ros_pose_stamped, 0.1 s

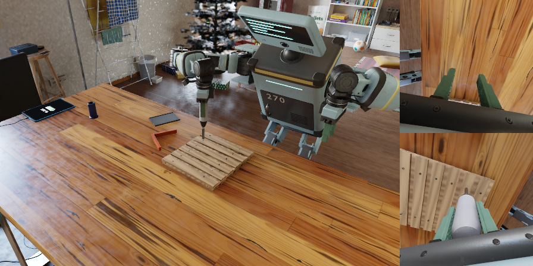R 427 -253 181, 0 0 -100, -88 -48 0, 37. L 432 279 267, -1 0 -100, 100 -4 -1, 41. Base. Camera 1400 457 818, -68 -51 -53, -60 80 1
right_pose: {position: {x: 0.4271, y: -0.2532, z: 0.1812}, orientation: {x: -0.860, y: 0.510, z: 0.002, w: 0.000}}
right_gripper: {position: 0.0373}
left_pose: {position: {x: 0.4320, y: 0.2793, z: 0.2669}, orientation: {x: -0.721, y: -0.693, z: 0.004, w: 0.000}}
left_gripper: {position: 0.0415}
base: {forward: 0.0000, left: 0.0000, turn_left: 0.000}

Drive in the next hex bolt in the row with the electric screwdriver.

right_pose: {position: {x: 0.4264, y: -0.2540, z: 0.1786}, orientation: {x: -0.860, y: 0.510, z: 0.002, w: 0.000}}
right_gripper: {position: 0.0271}
left_pose: {position: {x: 0.4318, y: 0.2793, z: 0.2668}, orientation: {x: -0.720, y: -0.694, z: 0.003, w: 0.000}}
base: {forward: 0.0000, left: -0.0001, turn_left: 0.000}
